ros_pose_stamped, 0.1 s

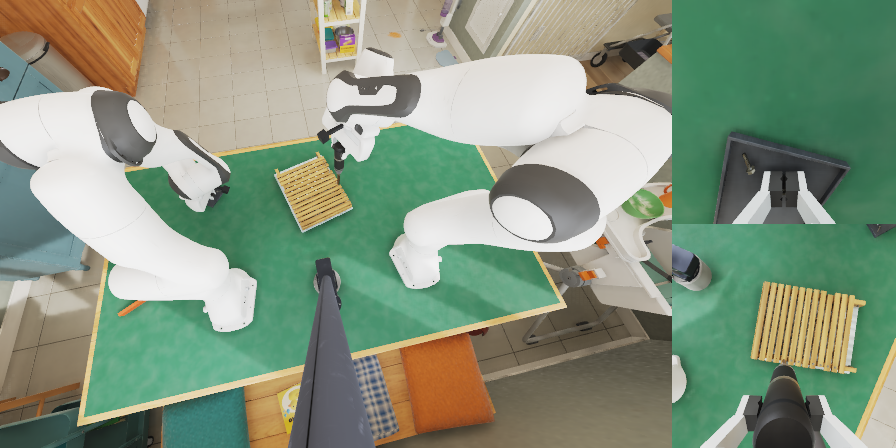R 378 -124 286, -17 37 -92, 91 42 0, 36. L 470 424 17, 0 0 -100, -95 31 1, 3. Camera -105 -12 887, 35 -7 -93, -21 -98 0
right_pose: {position: {x: 0.3782, y: -0.1240, z: 0.2864}, orientation: {x: -0.529, y: -0.823, z: -0.112, w: 0.173}}
right_gripper: {position: 0.0358}
left_pose: {position: {x: 0.4702, y: 0.4235, z: 0.0168}, orientation: {x: 0.586, y: -0.811, z: -0.002, w: 0.001}}
left_gripper: {position: 0.0025}

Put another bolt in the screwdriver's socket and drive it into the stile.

right_pose: {position: {x: 0.3782, y: -0.1245, z: 0.2834}, orientation: {x: -0.529, y: -0.823, z: -0.112, w: 0.173}}
right_gripper: {position: 0.0000}
left_pose: {position: {x: 0.4702, y: 0.4235, z: 0.0169}, orientation: {x: 0.585, y: -0.811, z: -0.002, w: 0.001}}
left_gripper: {position: 0.0053}
